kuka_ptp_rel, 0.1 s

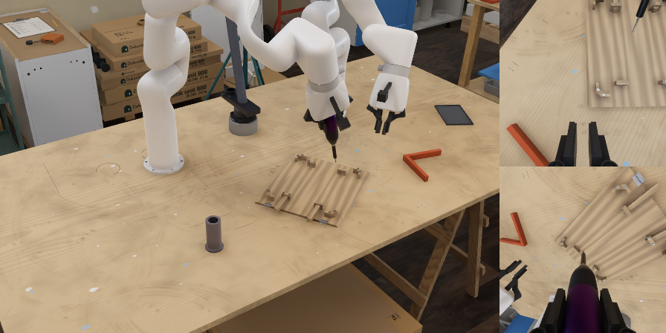R joints 34 9 -11 102 28 73 28, 490 -33 265, -20 37 -91, -26 -91 -31, 35. L joints -26 -20 36 151 55 40 -92, 443 213 156, 23 -40 -89, -86 -50 0, 12. Camera 1516 -924 983, -71 45 -54, 53 85 0

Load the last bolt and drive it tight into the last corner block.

R: PTP_REL {A1 0.40, A2 -3.97, A3 0.11, A4 4.25, A5 -4.33, A6 -1.45, A7 1.80}
R: GRIP(0.5)
L: PTP_REL {A1 -2.33, A2 -0.85, A3 -0.63, A4 -0.65, A5 -4.70, A6 2.48, A7 1.28}
L: GRIP(52.0)
